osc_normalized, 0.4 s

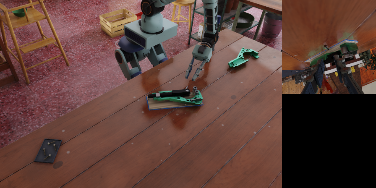R 434 -81 59, 28 -86 -43, 96 29 4, 28. Base. Camera 1044 -971 880, -56 48 -68, 66 76 0

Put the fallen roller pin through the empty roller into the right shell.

[0.011, -0.025, -0.067, -0.028, 0.043, 0.084, 0.59, 0.000, 0.000, 0.000]
